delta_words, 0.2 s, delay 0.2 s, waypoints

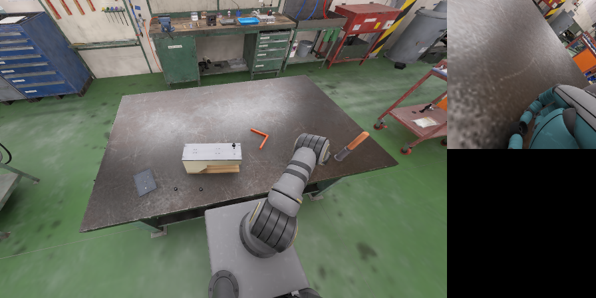R 544 793 477, 0 100 0, 74 0 67, 8, tips 14 25 90, 15 54 91, 5 37 55. Base. Camera 1550, 0 81 59, 100 0 0

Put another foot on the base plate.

R tipaway 0 close 5t501504499i500498500m500500500 B500499500
